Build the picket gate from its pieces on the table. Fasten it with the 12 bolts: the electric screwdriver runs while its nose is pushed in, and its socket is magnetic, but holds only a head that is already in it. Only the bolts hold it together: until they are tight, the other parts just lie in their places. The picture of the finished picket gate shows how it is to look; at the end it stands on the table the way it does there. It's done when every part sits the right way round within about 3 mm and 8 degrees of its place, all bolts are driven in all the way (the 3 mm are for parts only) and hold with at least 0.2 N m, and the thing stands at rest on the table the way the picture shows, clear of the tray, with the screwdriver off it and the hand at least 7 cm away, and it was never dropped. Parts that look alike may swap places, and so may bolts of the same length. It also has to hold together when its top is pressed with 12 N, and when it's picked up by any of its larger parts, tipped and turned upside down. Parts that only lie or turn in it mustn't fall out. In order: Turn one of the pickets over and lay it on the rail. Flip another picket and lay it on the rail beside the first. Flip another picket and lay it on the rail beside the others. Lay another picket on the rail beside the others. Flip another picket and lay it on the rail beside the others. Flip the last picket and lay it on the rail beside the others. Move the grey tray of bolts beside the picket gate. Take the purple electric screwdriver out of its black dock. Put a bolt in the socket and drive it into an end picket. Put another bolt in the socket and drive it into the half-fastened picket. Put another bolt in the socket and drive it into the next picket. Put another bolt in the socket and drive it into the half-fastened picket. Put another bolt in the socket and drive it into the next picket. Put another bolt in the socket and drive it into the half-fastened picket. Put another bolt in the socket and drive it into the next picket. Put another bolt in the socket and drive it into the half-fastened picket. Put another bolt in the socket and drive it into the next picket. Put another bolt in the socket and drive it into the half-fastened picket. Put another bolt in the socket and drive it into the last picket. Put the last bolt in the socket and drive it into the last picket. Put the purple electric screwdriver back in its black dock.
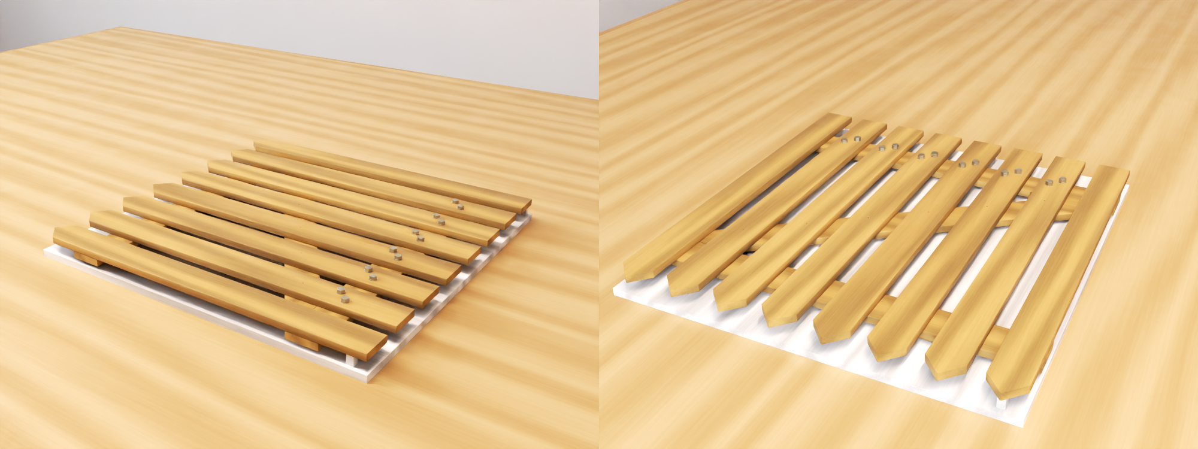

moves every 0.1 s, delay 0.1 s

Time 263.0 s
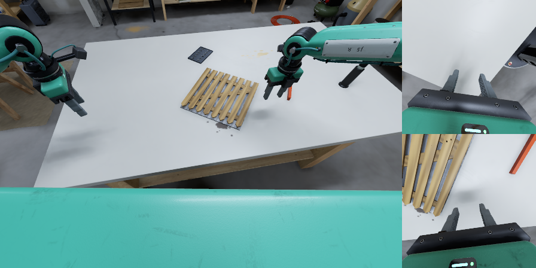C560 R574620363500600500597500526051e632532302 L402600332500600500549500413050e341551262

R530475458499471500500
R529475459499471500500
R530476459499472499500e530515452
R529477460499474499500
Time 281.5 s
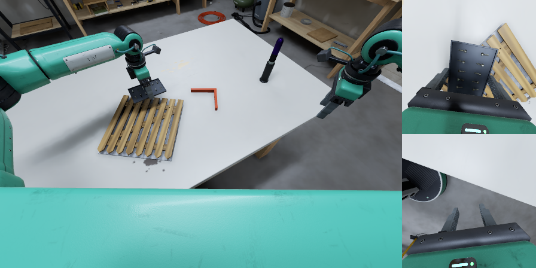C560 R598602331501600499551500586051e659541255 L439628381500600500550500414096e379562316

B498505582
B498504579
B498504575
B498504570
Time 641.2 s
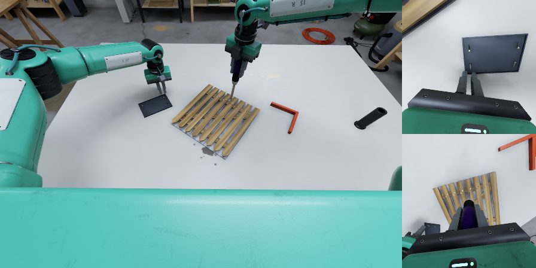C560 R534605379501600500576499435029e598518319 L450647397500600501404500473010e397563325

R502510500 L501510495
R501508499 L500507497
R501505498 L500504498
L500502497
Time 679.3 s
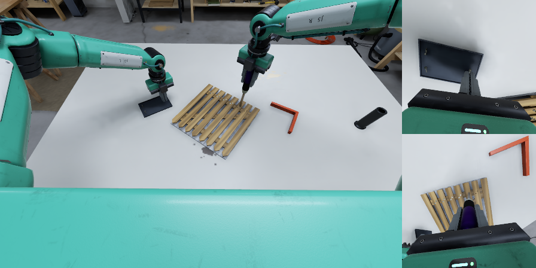C560 R546612374500600500576500435029e608521315 L453648386500600500585500553002e398547326

L500496499
hold
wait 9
L501499498500502500500
R499499499 L503499497500505500500
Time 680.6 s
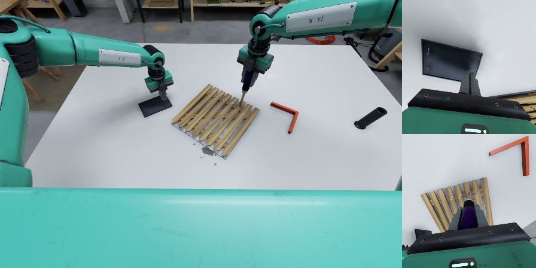C560 R546612374500600500576500435029e608521315 L453646386500600500585500553002e397546325

L507499495500511500500
R498499499 L513499493500519500500
L517499491500526500500
L520498490500531500500
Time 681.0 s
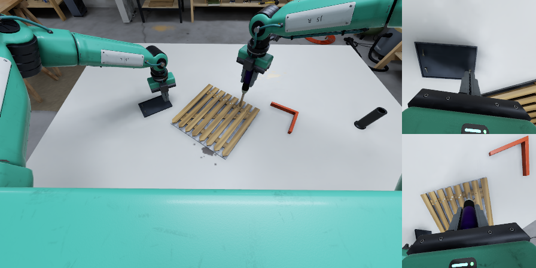C560 R545612374501600500576499435029e608521315 L457646384500600500594500535002e398546326

L521497488500534500500
L522498487500535500500
L523499487500535499500
L524499487500534499500e512502504
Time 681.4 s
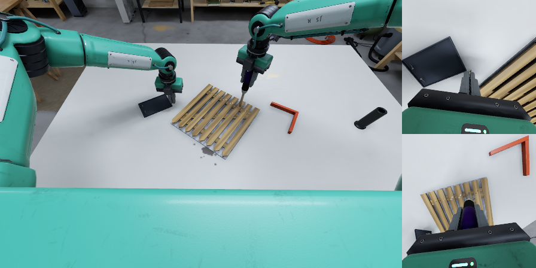C560 R545612374501600500576499435029e608521315 L466646379500600500599500486002e401547327

L525498487501534498500
L527497485500534495500
L531497484500533493500
L534498481501533491500
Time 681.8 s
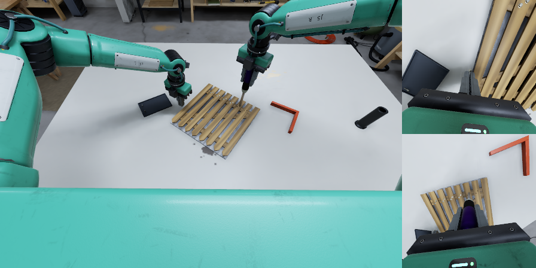C560 R545611374501600500576500435029e608520315 L477644374504600499580496440002e405547328

L536498480502532489500
L536497480502532488500
L536498480503532487500e503514501
L538497480505530485500
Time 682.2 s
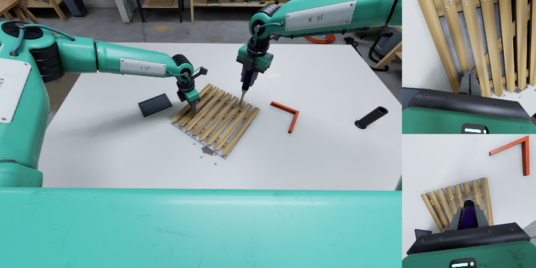C560 R545611374501600500576499435029e608520315 L492644366518598497543489410002e406552329

L542496478506528483500
L545495477505525479500
L547496477505521475500
L546496478504516473500
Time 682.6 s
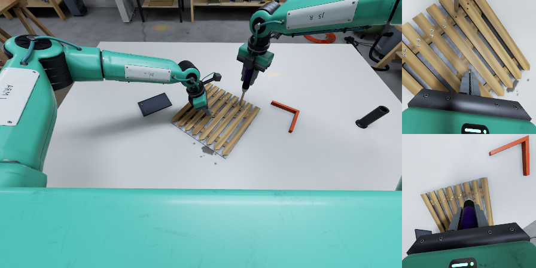C560 R545610374501600500576500435029e608520315 L511641357542591492502491400002e406558329

L540497480504512475500
L531499484503508479500
L520502489502505486500
L509504494501502493500
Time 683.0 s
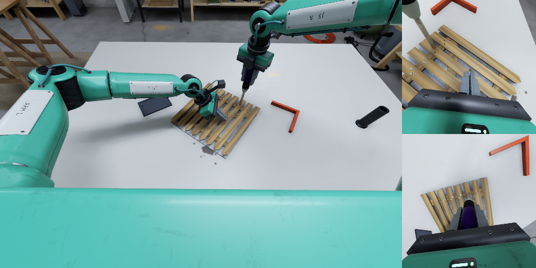C560 R545610374501600500576500435029e608520315 L526641350567573488484499401002e405575326

L503503497
hold
hold
hold
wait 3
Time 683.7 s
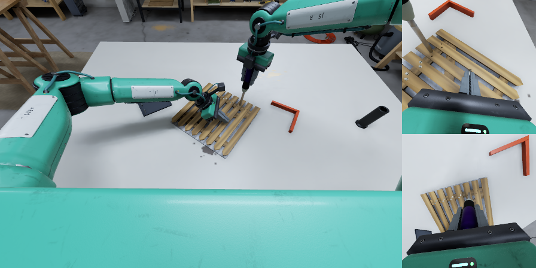C560 R545610375501600500576500435029e608520315 L528642349569571488483500402002e405579325

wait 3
R500500499 L499501499
R499501499 L499503499
R499503499 L500504500
R499504499 L500505500
R500505499 L499504499
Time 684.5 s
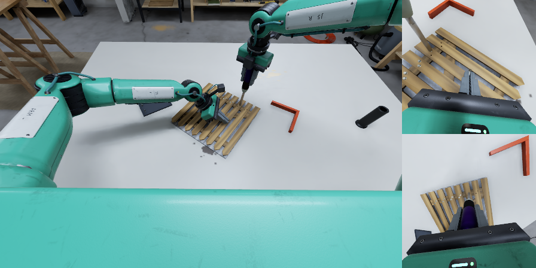C560 R545611375501600500576499435029e608520315 L528644350570571488483500402002e405580325

R500505499 L499503499
R500505498
L500503500
R500505499
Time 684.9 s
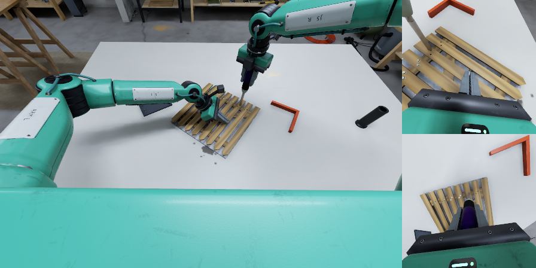C560 R545611375501600500576500435029e608521316 L528644350570571488483500402002e405581325

hold
hold
hold
hold
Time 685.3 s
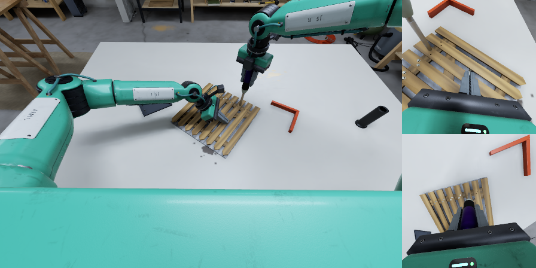C560 R545611375501600500576500435029e608521316 L528644350570570488482500402002e405581325

hold
R500505499
hold
hold
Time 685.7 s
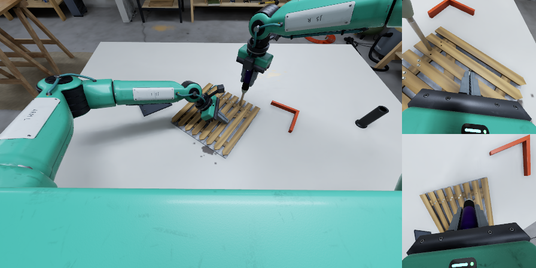C560 R545612375501600500576499435029e608521316 L528644350570570488482500402002e405581325

hold
hold
hold
hold
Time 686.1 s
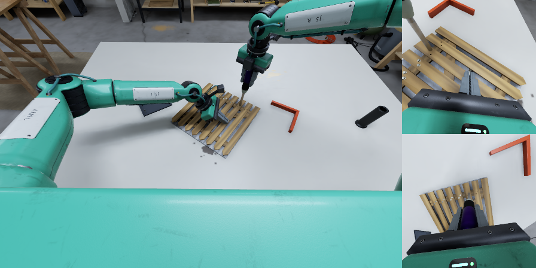C560 R545612375501600500576499435029e608521316 L528644350570570488482500402002e405581325

hold
hold
hold
hold
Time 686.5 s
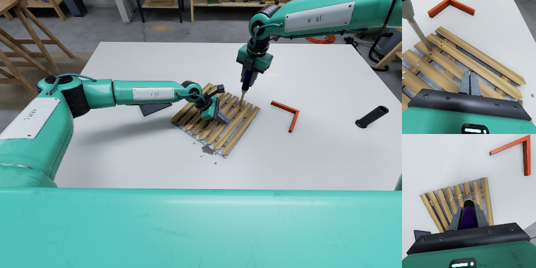C560 R545612375501600500576499435029e608521316 L528644350570570488483500402002e405581325

R500505499
hold
hold
hold
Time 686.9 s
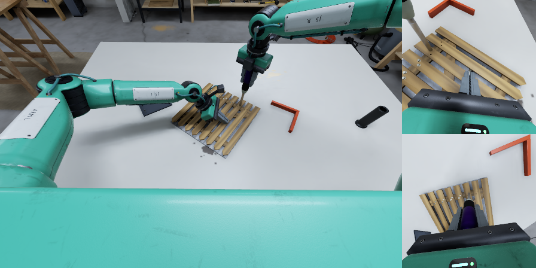C560 R545612375501600500576499435029e608521316 L528644350570570488483500402002e405581325

hold
hold
hold
R500505499
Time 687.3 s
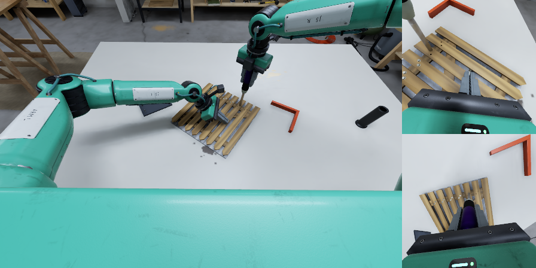C560 R545612375501600500576499435029e608521316 L528644350570570488483500402002e405581325

hold
hold
R500505498
hold
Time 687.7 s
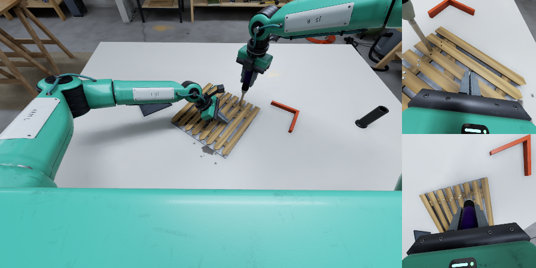C560 R545612375501600500576499435029e608521316 L528644350570570488483500402002e405581325

hold
R500505499
hold
hold
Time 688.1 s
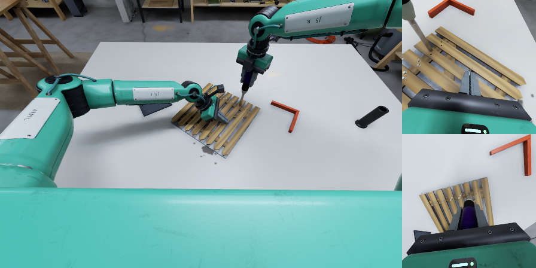C560 R545612375501600500576500435029e608521316 L528644350570570488483500402002e405581325

hold
hold
hold
hold
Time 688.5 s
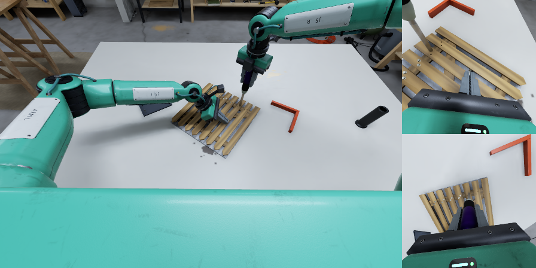C560 R545612375501600500576500435029e608521316 L528644350570571488483500402002e405581325

hold
hold
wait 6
R500503499
R500502499500498500500
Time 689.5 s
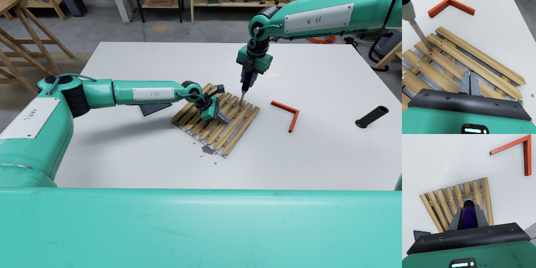C560 R545612375501600500576500435029e608521316 L528644350570571488483500402002e405581325

R500500499500496500500
R500499499500496501500
R500497499500497501500
R500496499500497500500
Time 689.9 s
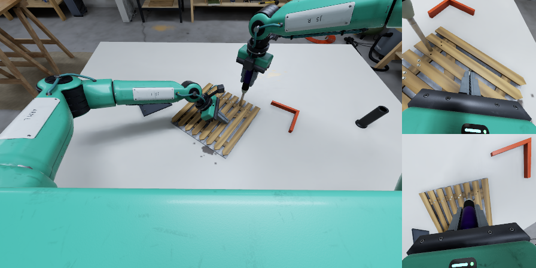C560 R545612375501600500579500438029e608521316 L528644350570570488483500402002e405581325

R500492499
R500488499
R499486499
R499487499
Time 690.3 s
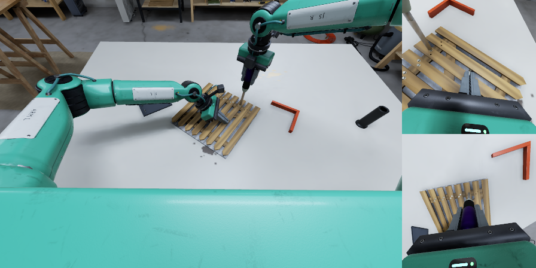C560 R546609375501600500580500441029e609520315 L528644350570570487482500402002e405581325

R499491499
R500496499
hold
hold
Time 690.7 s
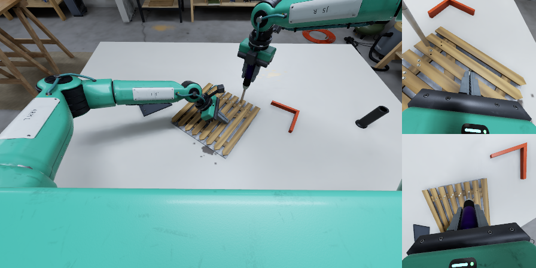C560 R545606375501600500580499440029e609519314 L528644350570570488482500402002e405581325

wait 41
R497496499500497500500 L499501499
R494493497500493500500 L499499499500500500500
R487488494500486500500 L496493501501499497500
R480482491500478500500 L493487504501496493500
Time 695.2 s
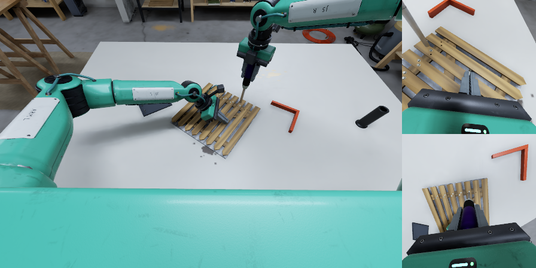C560 R544605374501600500583500444029e608519314 L527644350570570488482500402002e405581325

R474477488500471500500 L489481507500493487500
R470473487500467500500e487492504 L485477510500491481500
R469472487500465500500 L481476514500490477500
R468472487500465500500 L479475515499490474500
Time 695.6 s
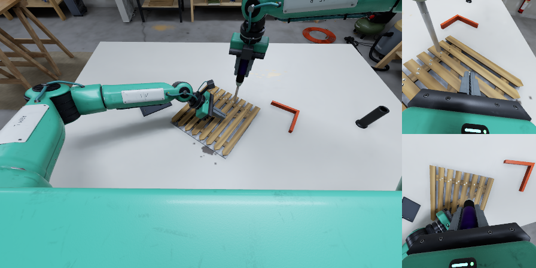C560 R536598371500600500597500474029e605516315 L524639352579561493489502401002e395586319

R469473486500465500500 L480478514499491475500
R469473486500465500500 L482480512499492478500
R471477486500467501500 L486483509499495483500
R475482487500470501500e485497504 L490488506499497488500
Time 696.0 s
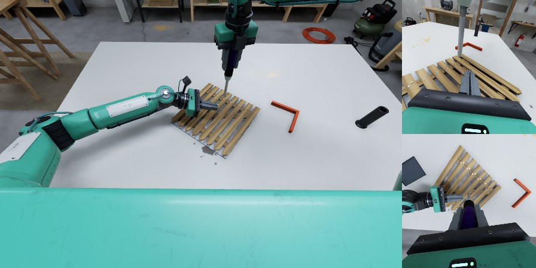C560 R522586365501600500595499531029e599513316 L515629359596528505505502400002e386604304

R482490490500477500500 L495493503499498493500
R488498493500485500500
R494504496500492500500
R498506498
